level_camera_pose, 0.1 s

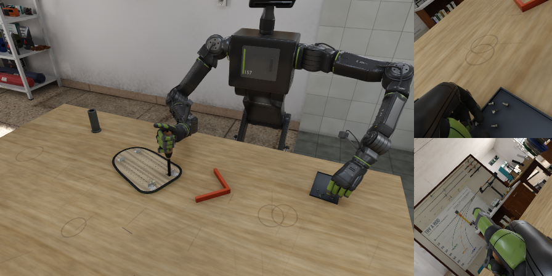R -123 533 796, 24 -7 -97, -96 -15 -22, 0, tips 67 95 79, 21 33 69, 6 30 61, -11 28 62, -29 44 74. L 446 711 755, -9 99 12, 79 0 62, 3, tips 18 -34 106, 18 -60 108, 6 -43 74, -10 -40 66, -21 -39 60. Base. Camera 728, 0 54 84, 100 0 0
R469633449524493403404485478000t500500500i500500500m500500500r500500500l500500500 L612678439491599512579500562003t500500500i500500500m500500500r500500500l500500500 B500500500

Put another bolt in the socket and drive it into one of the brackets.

R469633449524493403404486478000t498501501i500502497m500503498r499502496l500500498 L611678439491599512579500562003t500499500l500500499
